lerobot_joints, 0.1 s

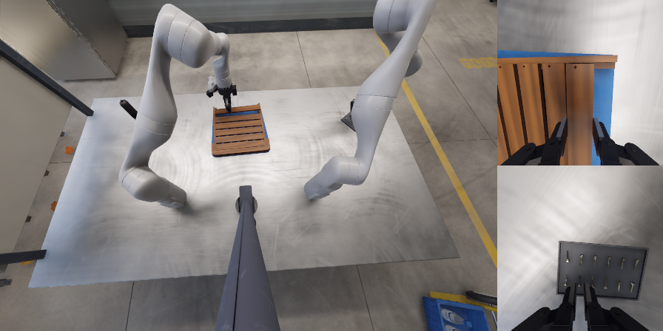R joints -11 46 41 100 -40 49 23, 442 -618 54, 0 0 -100, -75 -66 0, 10. L joints 41 50 28 80 -30 62 -97, 530 65 68, -12 -5 -99, 99 4 -12, 34. Camera -104 -3 800, 36 -2 -93, -6 -100 0
{"right_j1.pos": -11.4, "right_j2.pos": 46.4, "right_j3.pos": 41.5, "right_j4.pos": 100.3, "right_j5.pos": -39.5, "right_j6.pos": 48.9, "right_j7.pos": 22.6, "right_grip.pos": 12, "left_j1.pos": 41.4, "left_j2.pos": 50.4, "left_j3.pos": 28.3, "left_j4.pos": 79.9, "left_j5.pos": -30.1, "left_j6.pos": 62.3, "left_j7.pos": -97.3, "left_grip.pos": 40}

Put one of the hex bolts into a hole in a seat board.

{"right_j1.pos": -12.0, "right_j2.pos": 48.4, "right_j3.pos": 40.9, "right_j4.pos": 99.7, "right_j5.pos": -41.1, "right_j6.pos": 48.0, "right_j7.pos": 21.1, "right_grip.pos": 12, "left_j1.pos": 41.0, "left_j2.pos": 50.8, "left_j3.pos": 27.8, "left_j4.pos": 81.3, "left_j5.pos": -31.0, "left_j6.pos": 60.0, "left_j7.pos": -96.5, "left_grip.pos": 28}
